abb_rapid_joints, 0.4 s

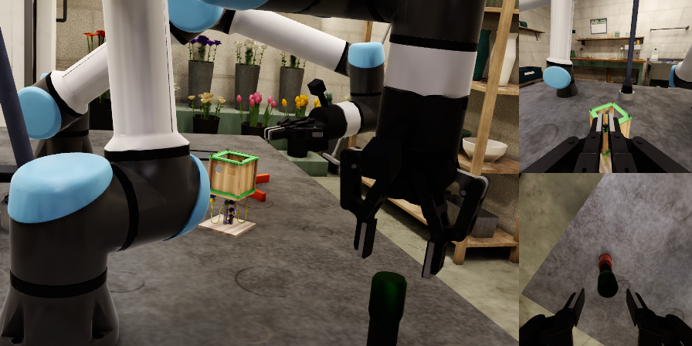R joints -60 -12 118 106 90 -100, 370 -684 231, 0 0 -100, -64 77 0, 59. L joints 19 51 54 25 55 6, 471 -13 195, -95 -27 -14, -28 96 0, 6. Camera 67 -1169 439, 30 92 -26, 95 -28 10
T_ROB_R: MoveAbsJ [-59.7,-12.5,118.3,105.9,89.9,-99.7], vmax, fine, tool0;
T_ROB_R: g_MoveTo 58.6;
T_ROB_L: MoveAbsJ [19.2,51.0,54.5,25.5,54.8,5.9], vmax, fine, tool0;
T_ROB_L: g_MoveTo 6.0;

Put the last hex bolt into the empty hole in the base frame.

T_ROB_L: MoveAbsJ [20.2,49.3,59.9,29.7,53.5,6.1], vmax, fine, tool0;
T_ROB_L: g_MoveTo 0.0;
